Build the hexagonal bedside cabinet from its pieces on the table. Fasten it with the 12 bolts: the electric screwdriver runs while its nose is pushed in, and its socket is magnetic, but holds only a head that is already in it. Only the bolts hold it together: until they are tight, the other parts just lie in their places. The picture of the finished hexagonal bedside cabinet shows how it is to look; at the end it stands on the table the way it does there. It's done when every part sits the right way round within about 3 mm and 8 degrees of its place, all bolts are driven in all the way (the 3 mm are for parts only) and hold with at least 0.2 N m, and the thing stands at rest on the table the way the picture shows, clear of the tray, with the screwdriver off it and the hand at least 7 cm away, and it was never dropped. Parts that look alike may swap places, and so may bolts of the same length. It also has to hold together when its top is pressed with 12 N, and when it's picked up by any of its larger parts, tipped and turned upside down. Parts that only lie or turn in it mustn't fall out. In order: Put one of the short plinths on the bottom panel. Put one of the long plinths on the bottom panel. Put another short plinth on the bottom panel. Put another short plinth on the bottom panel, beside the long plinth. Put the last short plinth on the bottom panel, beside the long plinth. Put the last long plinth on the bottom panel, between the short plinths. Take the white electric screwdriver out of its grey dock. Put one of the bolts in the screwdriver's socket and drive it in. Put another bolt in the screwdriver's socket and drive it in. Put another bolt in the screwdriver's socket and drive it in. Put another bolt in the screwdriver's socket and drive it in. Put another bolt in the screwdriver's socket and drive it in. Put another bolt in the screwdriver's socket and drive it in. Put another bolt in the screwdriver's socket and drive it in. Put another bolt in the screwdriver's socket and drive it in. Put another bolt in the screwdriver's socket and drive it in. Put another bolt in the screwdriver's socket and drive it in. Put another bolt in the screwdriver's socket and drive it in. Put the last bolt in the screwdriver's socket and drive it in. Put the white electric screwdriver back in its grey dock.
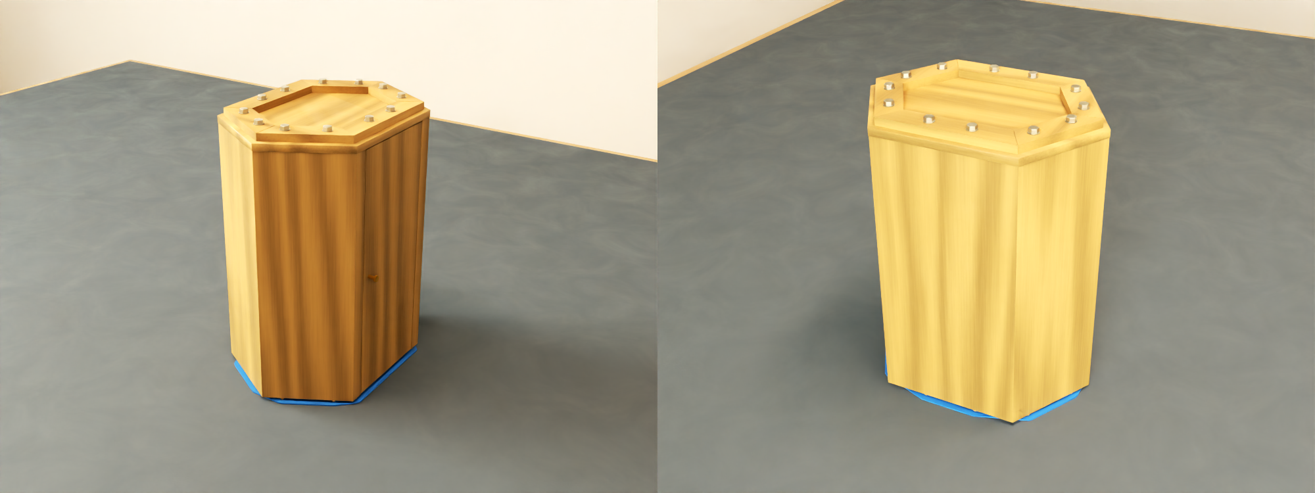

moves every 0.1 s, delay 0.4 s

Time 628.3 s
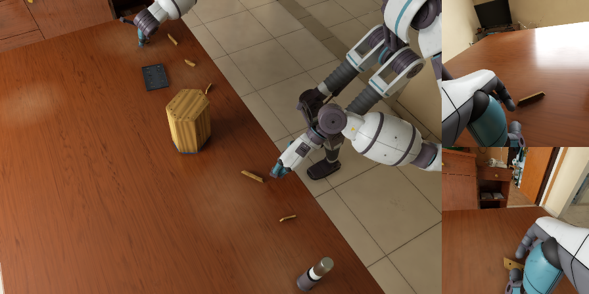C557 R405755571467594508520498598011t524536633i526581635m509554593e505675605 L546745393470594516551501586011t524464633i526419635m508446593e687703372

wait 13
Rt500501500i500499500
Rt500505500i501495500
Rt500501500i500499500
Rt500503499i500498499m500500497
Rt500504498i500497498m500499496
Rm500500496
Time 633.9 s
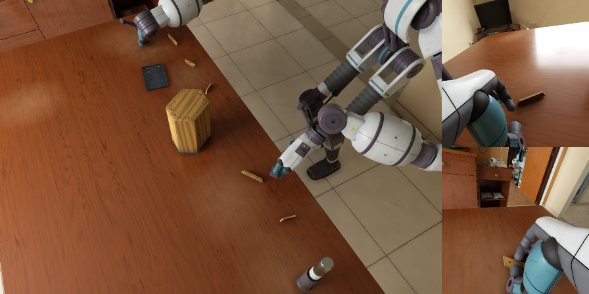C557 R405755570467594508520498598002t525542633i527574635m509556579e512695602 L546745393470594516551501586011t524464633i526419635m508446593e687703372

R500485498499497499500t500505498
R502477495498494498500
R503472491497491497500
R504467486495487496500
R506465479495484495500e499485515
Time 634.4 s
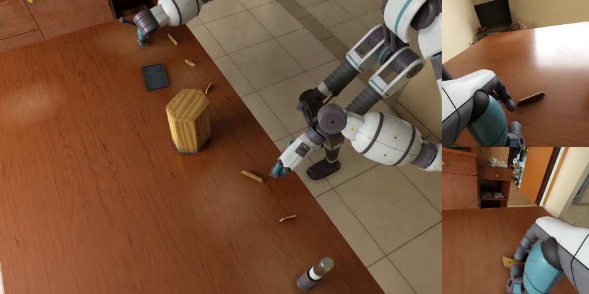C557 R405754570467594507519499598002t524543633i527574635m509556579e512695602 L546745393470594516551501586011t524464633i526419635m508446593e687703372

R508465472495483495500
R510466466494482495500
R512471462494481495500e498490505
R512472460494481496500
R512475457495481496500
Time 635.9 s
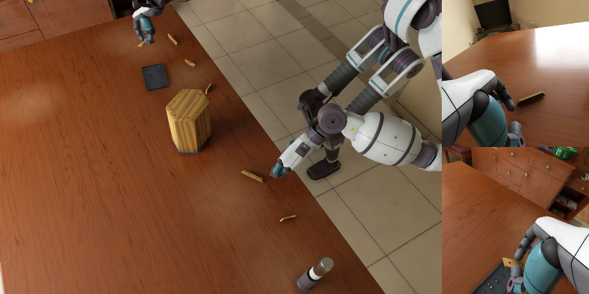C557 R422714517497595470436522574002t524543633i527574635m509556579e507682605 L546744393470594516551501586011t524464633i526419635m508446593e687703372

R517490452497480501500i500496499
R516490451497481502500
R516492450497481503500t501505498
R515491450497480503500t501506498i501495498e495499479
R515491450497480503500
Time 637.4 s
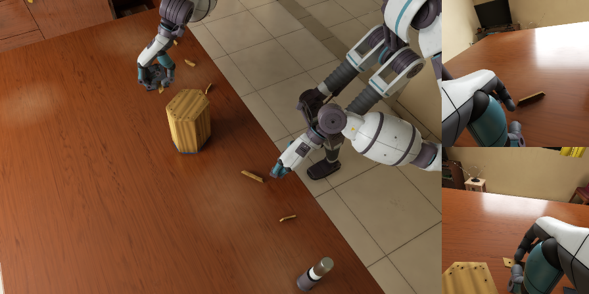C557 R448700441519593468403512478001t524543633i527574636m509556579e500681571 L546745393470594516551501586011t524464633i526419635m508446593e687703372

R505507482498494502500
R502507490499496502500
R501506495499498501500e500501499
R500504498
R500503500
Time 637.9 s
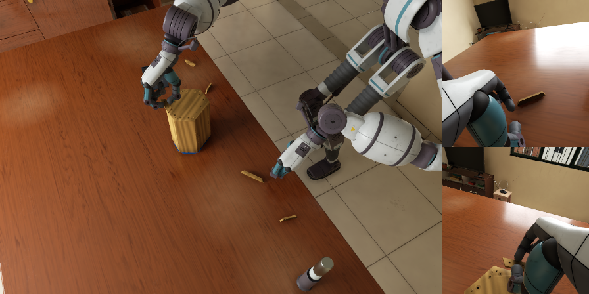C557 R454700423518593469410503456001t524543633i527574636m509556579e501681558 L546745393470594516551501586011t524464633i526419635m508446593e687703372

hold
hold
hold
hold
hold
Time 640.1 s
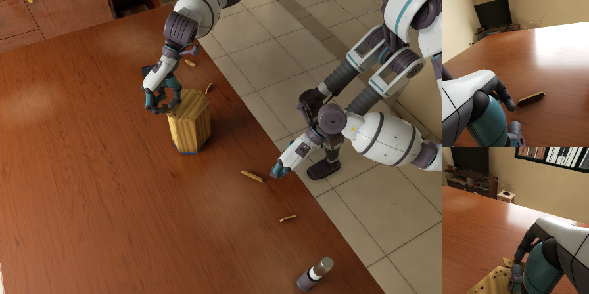C557 R454703421518593469411502454001t524543633i527574636m509556579e501682557 L546745393470594516551501586011t524464633i526419635m508446593e687703372

R505501502500505501500
R504501501500504500500
R502501501
hold
hold
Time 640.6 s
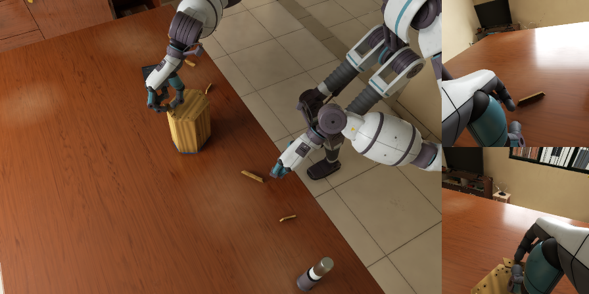C557 R456703422515593467409500459001t524543633i527574636m509556579e502683559 L546745393470594516551501586011t524464633i526419635m508446593e687703372

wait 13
R501501500
R502503501
R503505501
R502505501499501501500
R501505501
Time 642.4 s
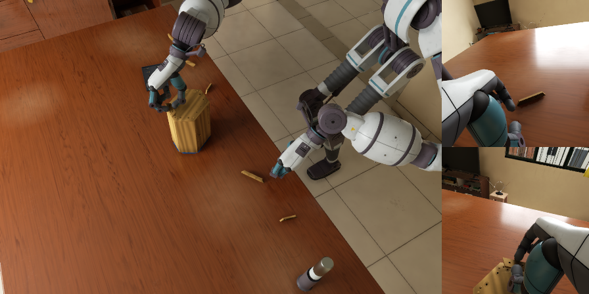C557 R457703422515593466408501462001t524543633i527574636m509556579e502684559 L546745393470594516551501586011t524464633i526419635m508446593e687703372

R500504501
R500503500
R500503500
hold
hold
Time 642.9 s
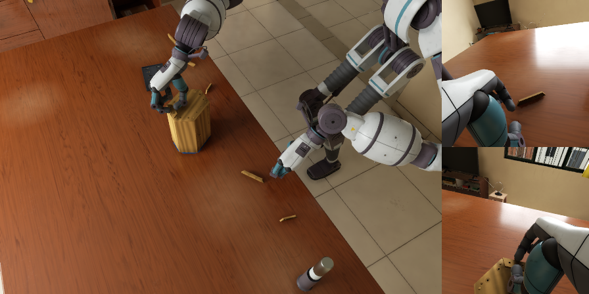C557 R458705422513593465407499462001t524543633i527574636m509556579e503686560 L546745393470594516551501586011t524464633i526419635m508446593e687703372

R500501501
hold
R501501500
R501501499
R500501499
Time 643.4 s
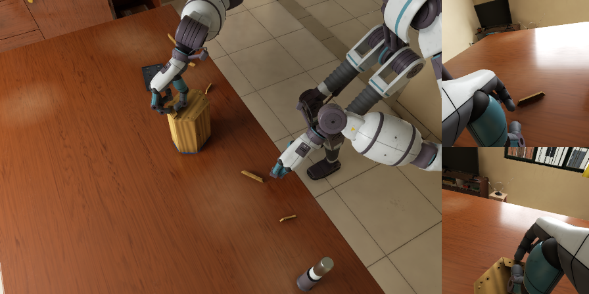C557 R458706422513593465407499462001t524543633i527574636m509556579e503687560 L546745393470594516551501586011t524464633i526419635m508446593e687703372

R499501500t502505498i501495498
R499501501
hold
R501500501
hold
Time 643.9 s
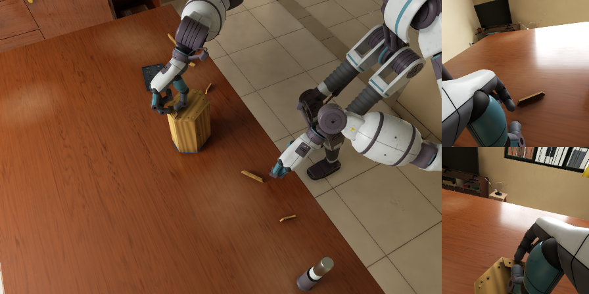C557 R458707422513593465407499462001t524543633i527574635m509556579e503687560 L546745393470594516551501586011t524464633i526419635m508446593e687703372

R500501500
hold
hold
hold
hold
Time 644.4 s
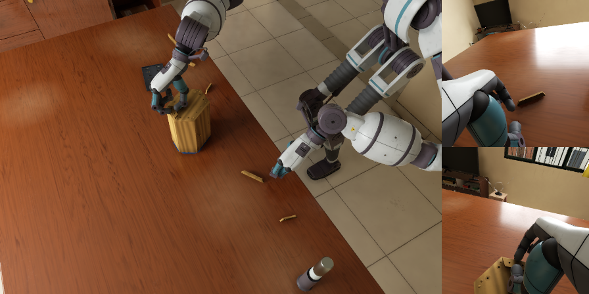C557 R458707422513593465407499462001t524543633i527574636m509556579e503687560 L546745393470594516551501586011t524464633i526419635m508446593e687703372

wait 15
Rt501503499i500497499
Rt500500499i500499500
Rt500499500i500501500
Rt500499500
Rt500498500i500502500
Ri500502500
Rt500494501i499505500m500500501
Rt500493501m500499506
Rm500498509
Rt500495500m500498509
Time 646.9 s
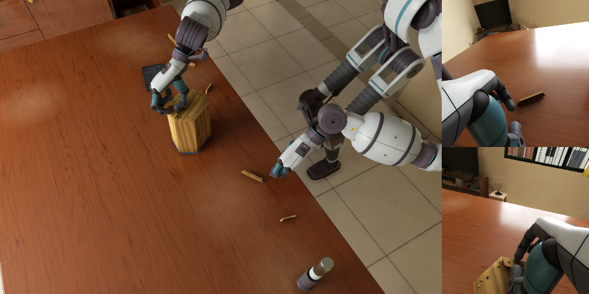C557 R458707423513593465407499462003t525542633i527576636m509556579e503687560 L546745393470594516551501586011t524464633i526419635m508446593e687703372

Rt499497500m500500507
R500500500m500501505
R500499500
R500498500t499500500
Rt500502500
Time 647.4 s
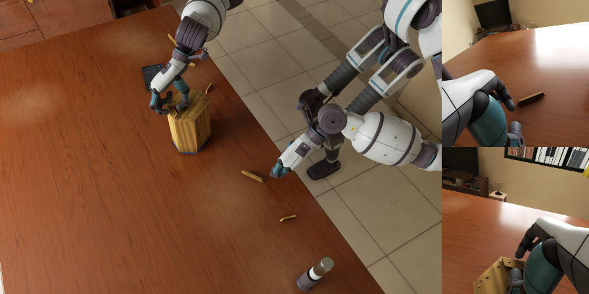C557 R458707423513593465407499462012t525535633i526580636m509553589e503687560 L546745393470594516551501586011t524464633i526419635m508446593e687703372

hold
hold
Rt500501500
Rt500501500
hold
hold
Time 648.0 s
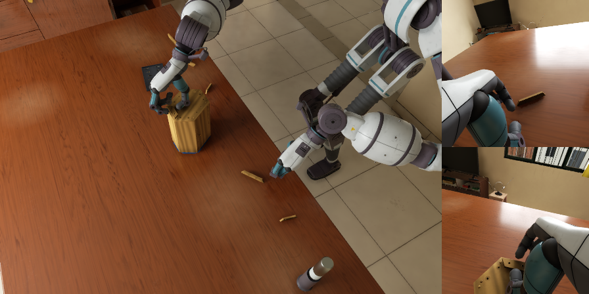C557 R458706422513593465407499462011t524536633i526580636m509555592e503687560 L546745393470594516551501586011t524464633i526419635m508446593e687703372

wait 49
R500498500 L497500499
R500496500t500499500 L492501498
R501493501 L485503496
R502491502e497493502 L479505493500499500500
R507489507501502500500 L475506491
R513487513501504500500 L473506491500498501500
R522488521500506500500 L473507493
R529490528500508500500 L474508494e476514506
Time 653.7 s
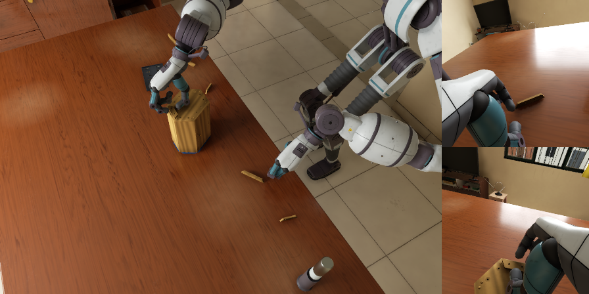C557 R458705423513593465407499462011t524536633i526580636m509555592e503686560 L543745392470594516551501586011t524464633i526419635m508446593e684706373

R535494535501509500500 L479510495499499500500
R539496539501510499500e503505530 L484511495
R540500541501510499500 L490511495
R539502541501510499500 L495509494
R539506541502510499500e507508526 L497506494
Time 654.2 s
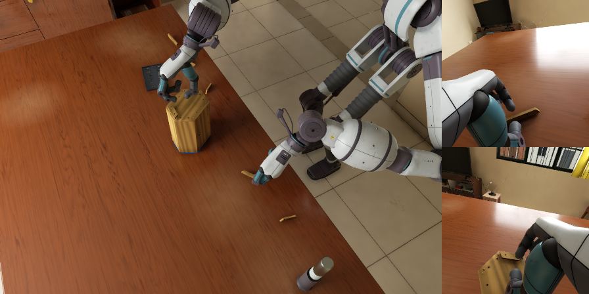C557 R466699431510593465405499470011t524535633i526580636m509555592e502686567 L530749388470594516549501587011t524464633i526419635m508446593e672714376

R539507540502510499500 L497503495
R538510541502510499500 L497502496
R538513541502510499500e509510523
R536516542502510499500 L500502500
R533518542502510500500 L502502502
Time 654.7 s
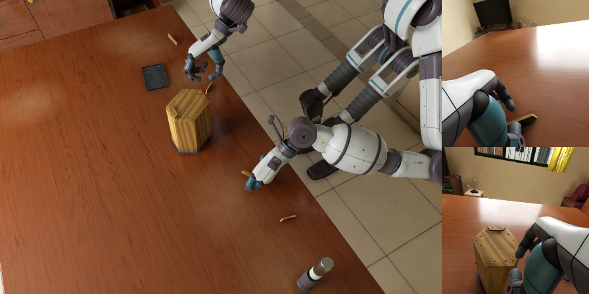C557 R486699452503593463401499488011t524535633i526580636m509555592e505690583 L524754385470594515549502587011t524464633i526419635m508446593e668717378

R529523542502511500500e514513526 L502503502
R526527542502511499500
R521533540502510499500
R515537538501510499500e520514531 L500501500
R506541533501511500500
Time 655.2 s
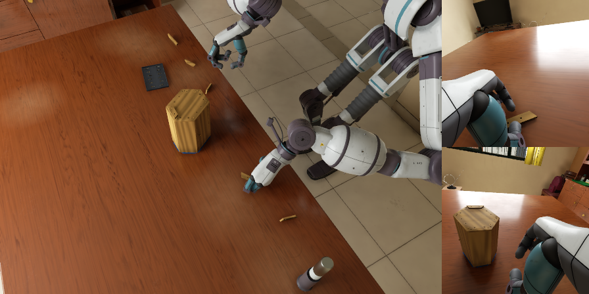C557 R504705473497593464400499506011t524535633i526580636m509555592e511697596 L524755384469594515549502587011t524464633i526419635m508446593e667718378

R497543528501511500500e520510526
R489544520502510500500
R483543513501509500500
R481537507501507500500e510508507
R482529504501506500500
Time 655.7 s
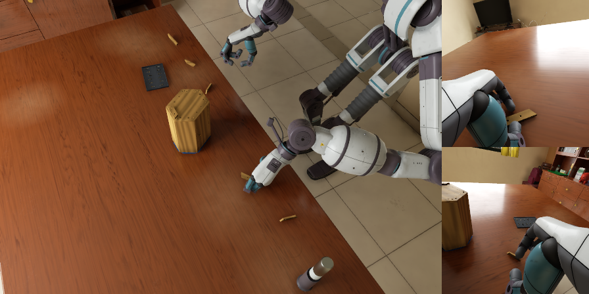C557 R512722493490594466403499525011t524535633i526580636m509555592e521704612 L524755385469594515549502587011t524464633i526419635m508446593e668718378

R486519501500504500500
R492512499500503500500
R496504499500501501500
R499502500
hold
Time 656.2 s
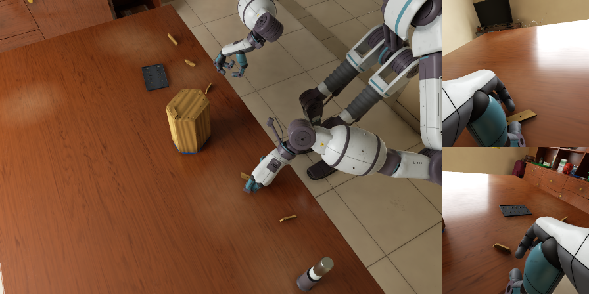C557 R504741500486594470408498539011t524535633i526580636m509555592e527708619 L524755385469594515548502587011t524464633i526419635m508446593e668718378

hold
hold
hold
hold
hold
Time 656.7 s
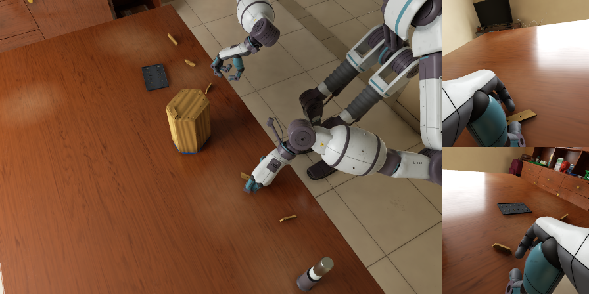C557 R502745500484594470409498541011t524535633i526580636m509555592e528709618 L524755385469594515548502587011t524464633i526419635m508446593e668718378

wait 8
L500501500t500497500i500503500
Lt500499500i500501500
Lt500497499i500502499m500500499
Lt501496498i501503498m500500496
Lt501495498i501504498
Lm500500496
Lt500498500i500502500m500500496
Lt500498500m500500496
Lt500498500i500502500m500500496
Lt500497500i500503500m500500496
L500501500m500500496
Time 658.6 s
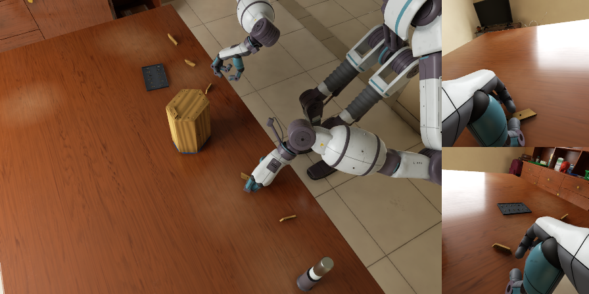C557 R502745500484594470409498541011t524535633i526580636m509555592e528709618 L524755385469594515548502587003t525458631i527424633m508446588e668718378

Lm500500497
Lt500496499i501504499m500499498
Lm500499498
Lm500499499
Lt500495498i500505498
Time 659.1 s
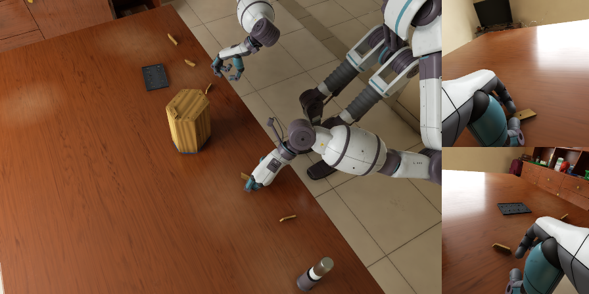C557 R502745500484594470409498541011t524535633i526580636m509555592e528709618 L524755385469594515548502587002t525457632i527425634m508446582e668718378

hold
hold
Li501505498
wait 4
Le496563562
hold
hold
hold
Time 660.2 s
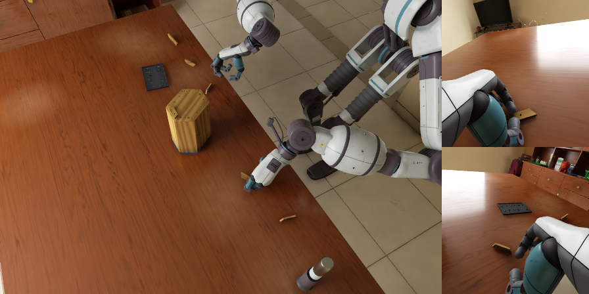C557 R502745500484594470409498541011t524535633i526580636m509555592e528709618 L524755385469594515548502587002t524457633i527425635m508445579e668718378

L500500499
hold
hold
hold
hold
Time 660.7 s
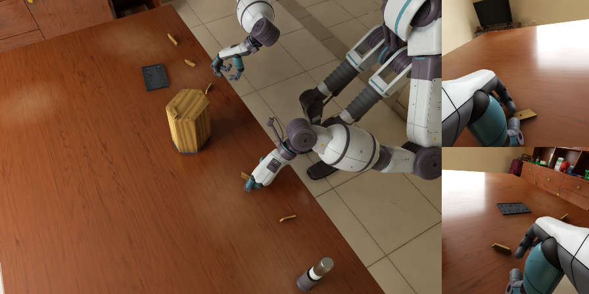C557 R502745500484594470409498541011t524535633i526580636m509555592e528709618 L524755385469594515549502587002t524457633i527425635m508445579e667734394

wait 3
L500498500
L499494500500501500500
L499489500500503500500
L498483500500506500500
L498475500500509500500
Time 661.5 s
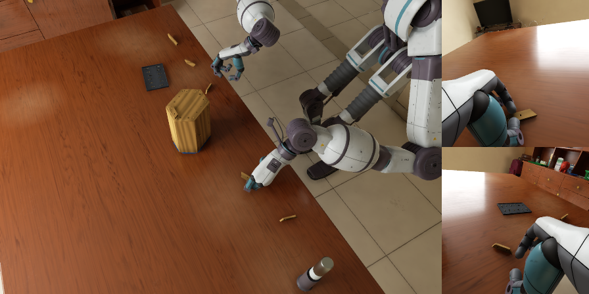C557 R502745500484594470409498541011t524535633i526580636m509555592e528709618 L524755385469594515548502587002t524457633i527425635m508445579e667734394

L497468500501513500500
L496463502501516500500
L495460503501518500500e494472472
L492459506500520499500t502496499
L489459509501521499500
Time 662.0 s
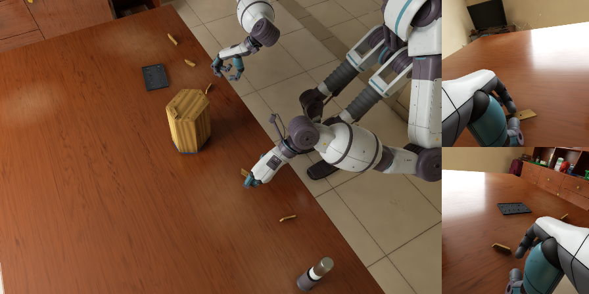C557 R502745500484594470409498541011t524535633i526580636m509555592e528709618 L524748385471594517555502583002t524457633i527425635m508445579e666730390

L486459511501521500500t501495498
L483460513501520500500
L480462515501520500500
L477464517501521500500
L474467520501521500500
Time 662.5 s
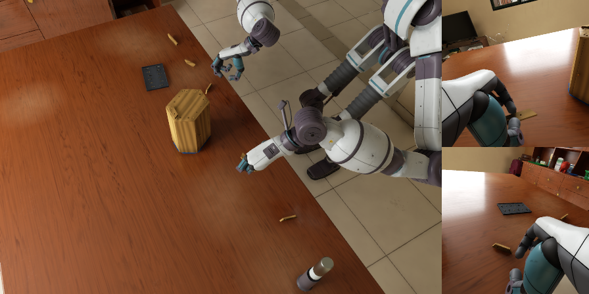C557 R502745500484594470409498541011t524535633i526580636m509555592e528709618 L521729388479594525579501562002t525457633i527426635m508445579e661717377

L471470522502521499500
L469475524502520499500
L469479526501520500500
L469483528501520500500
L468485528501520500500
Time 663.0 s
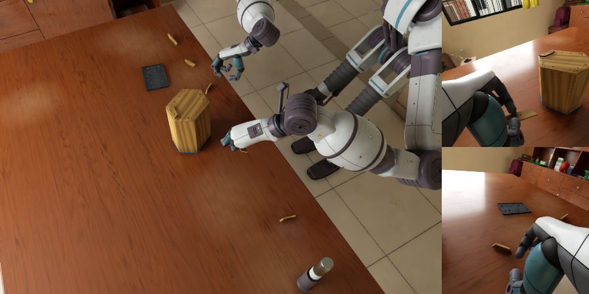C557 R502745499484594470409498541011t524535633i526580636m509555592e528709618 L511710396490594531595501530002t525457633i527426635m508445579e644709371

L468488528501520500500
L468492529501520500500
L469497528501519500500
L471501525500517500500
L476505520500513500500
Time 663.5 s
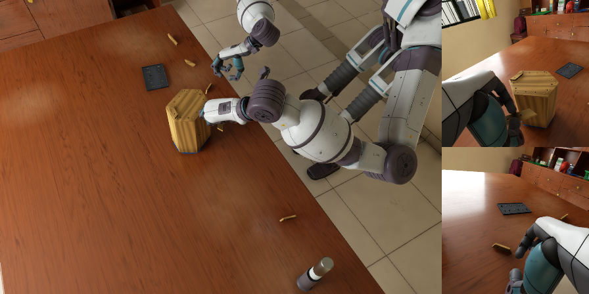C557 R502745500484594470409498541011t524535633i526580636m509555592e528709618 L495699410503594534600499494002t525457633i527426635m508445579e618705375

L483508515500510500500
L489510509500507501500
L494510505500504501500
L498507502
L500504500
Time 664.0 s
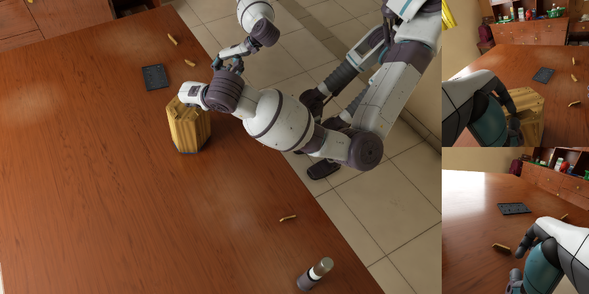C557 R502745500484594470409498541011t524535633i526580636m509555592e528709618 L481698423515593532593499463002t525457633i527426635m508445579e595700384

L500502500
hold
hold
hold
hold
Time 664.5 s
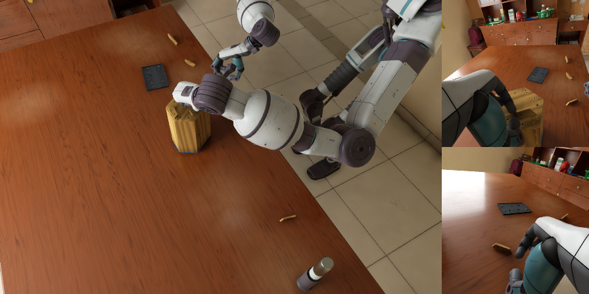C557 R502745499484594470409498541011t524535633i526580636m509555592e528709618 L478702425516594531590499456002t525457633i527426635m508445579e592701386

hold
Lt501494497
hold
hold
hold
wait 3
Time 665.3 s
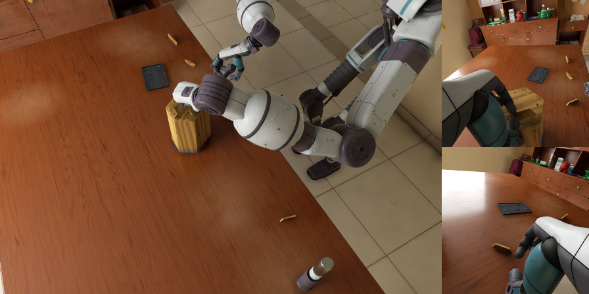C557 R502745500484594470409498541011t524535633i526580636m509555592e528709618 L478703426516594531590499456002t525457633i527426635m508445579e592701386

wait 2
L500501499500501500500
L501502499500502500500
L502503498500502500500
L503505498500503499500
L502505498500503499500
L501505499
L500504500
L500503500
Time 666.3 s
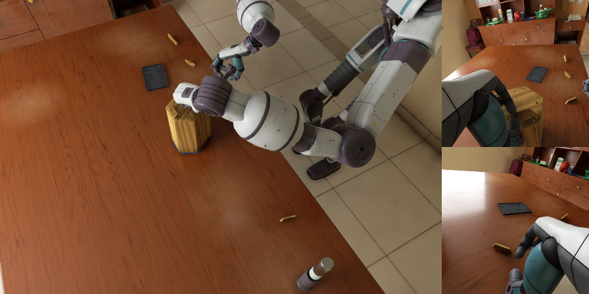C557 R502745500484594470409498541011t524535633i526580636m509555592e528709618 L478704425517594531589499454002t525457633i527426635m508445579e592701386

L500502500
hold
hold
L501501499
hold
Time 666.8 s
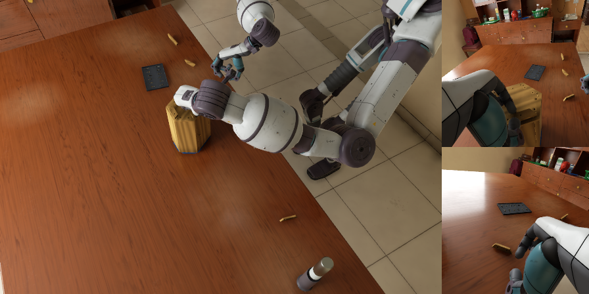C557 R502745500484594470409498541011t524535633i526580636m509555592e528709618 L479706425518593531588498452002t525457633i527426635m508445579e592702387

L501500500
hold
L499500501
L499501500
L499501499
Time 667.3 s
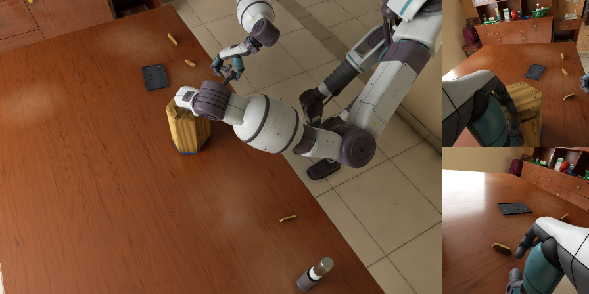C557 R502745500484594470409498541011t524535633i526580636m509555592e528709618 L479706424518593531588498452002t525457633i527426635m508445579e593702386

hold
L501500499
L501500500
L500500501
L499500501
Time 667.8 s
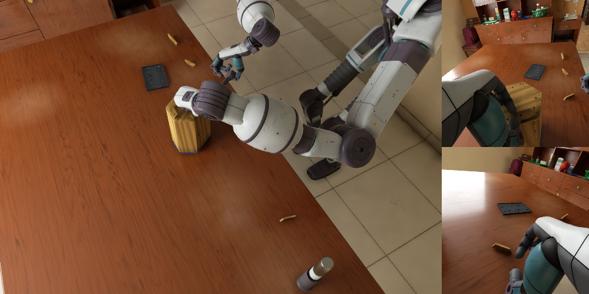C557 R502745500484594470409498541011t524535633i526580636m509555592e528709618 L479706424518593531588498452002t525457633i527426635m508445579e593702387

hold
L499501500
hold
hold
hold
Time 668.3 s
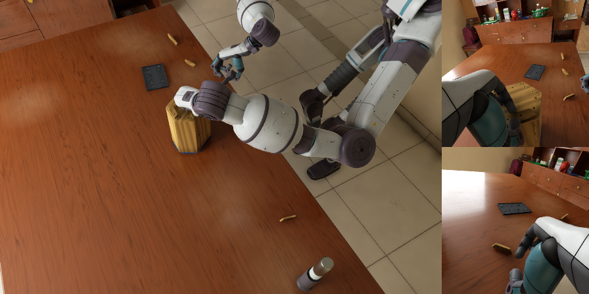C557 R502745500484594470409498541011t524535633i526580636m509555592e528709618 L479706424518593531588498452002t525457633i527426635m508445579e593702387

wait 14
L500500500
L500499500500501500500
hold
L499499501500501499500
L500499500499501499500
L500499500499501499500
L501500500
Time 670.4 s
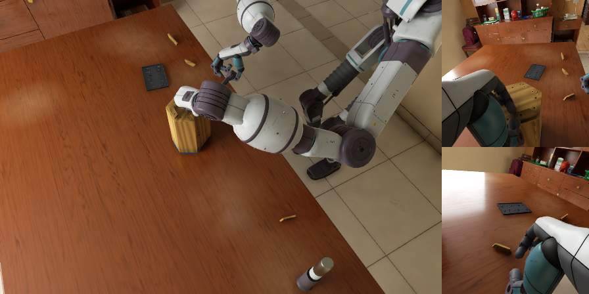C557 R502745500484594470409498541011t524535633i526580636m509555592e528709618 L479706424518593530588498452002t525457633i527426635m508445579e592702387

L501501500
hold
hold
L500500499
hold
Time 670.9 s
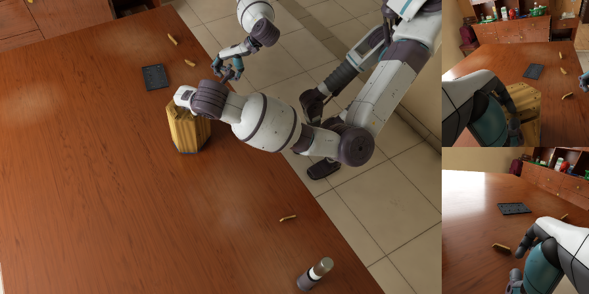C557 R502745500484594470409498541011t524535633i526580636m509555592e528709618 L479706424520593529587497450002t525457633i527426635m508445579e591701387

L499500499
L499501500
L500501501
hold
L501500500
hold
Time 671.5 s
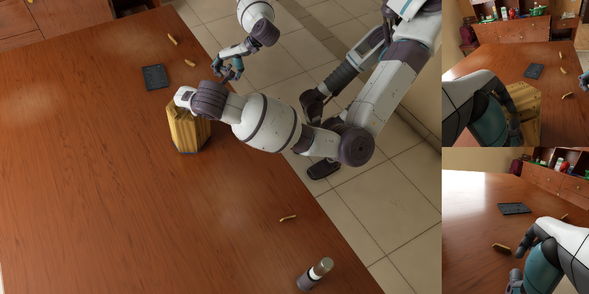C557 R502745500484594470409498541011t524535633i526580636m509555592e528709618 L479706424520593529587497451002t525457633i527426635m508445579e592701387

hold
L499501500
L499501501
hold
hold
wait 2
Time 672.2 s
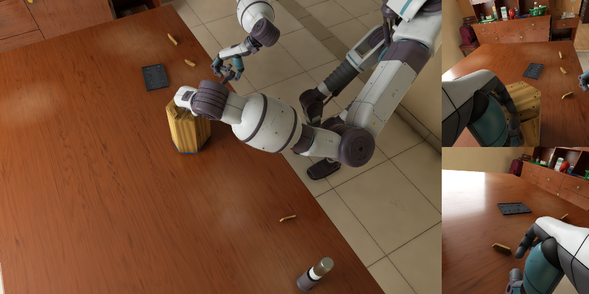C557 R502745500484594470409498541011t524535633i526580636m509555592e528709618 L479707424520593529587497451002t525457633i527426635m508445579e592701387

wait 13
Lt500497499i500502499
Lt500501500i500501500
Li500499500
Lt500501500
Lt500501500i500498500
Lt500502500i500498500
Lt500505500i500496500m500501505
Li499496500m500502509
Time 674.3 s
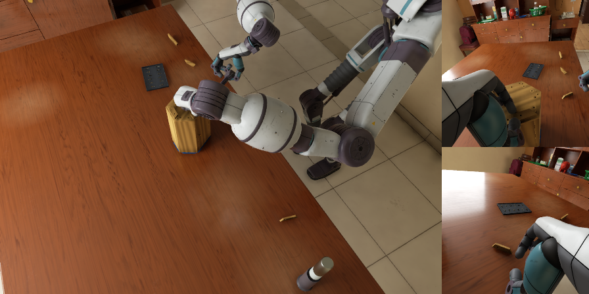C557 R502745500484594470409498541011t524535633i526580636m509555592e528709618 L479707424520593529587497450003t525458633i527426635m508445579e592701387

Lm500501509
Lt499501500m500500507
Lm500499505
hold
L500499500
